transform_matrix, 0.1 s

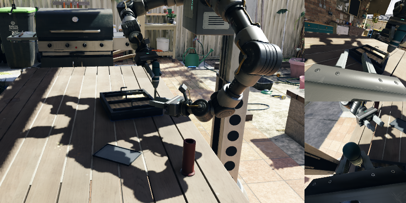R 296 121 194, -43 64 -64, 83 56 0, 36. L 312 322 131, 81 -58 -2, -58 -81 1, 40. Base. Camera 407 1458 543, -7 -94 -34, -100 7 2
right matrix: -0.360 0.830 -0.426 0.296 0.531 0.558 0.638 0.121 0.767 0.004 -0.642 0.194; gripper: 0.036
left matrix: 0.020 -0.582 0.813 0.312 -0.008 -0.813 -0.582 0.322 1.000 0.005 -0.021 0.131; gripper: 0.040
base: 0.000 0.000 0.000

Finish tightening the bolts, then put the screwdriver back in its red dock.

right matrix: -0.356 0.833 -0.422 0.296 0.536 0.553 0.638 0.121 0.765 0.001 -0.644 0.196; gripper: 0.026
left matrix: 0.019 -0.582 0.813 0.312 -0.008 -0.813 -0.582 0.323 1.000 0.005 -0.020 0.131
